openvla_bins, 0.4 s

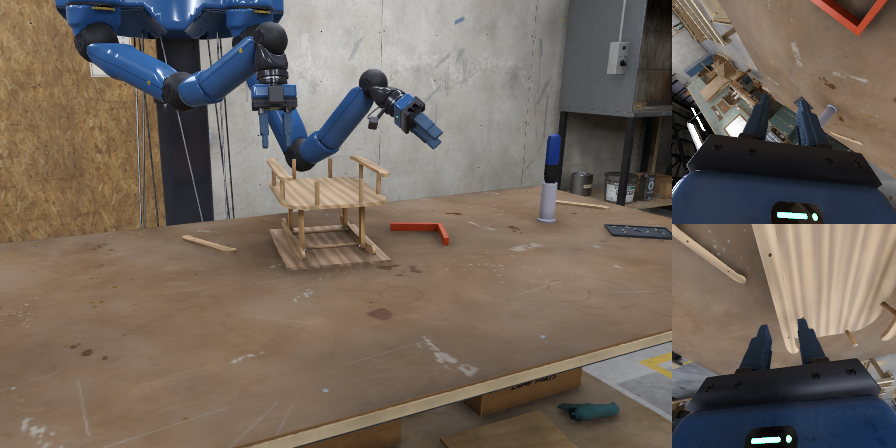R -130 -180 1260, 6 100 3, 97 -6 22, 38. L 244 -213 1417, 66 68 -32, 10 34 94, 38. Base. Camera 406, 0 -96 -26

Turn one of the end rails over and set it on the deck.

128 128 128 128 128 128 104 128 128 128 128 128 128 104 134 94 128
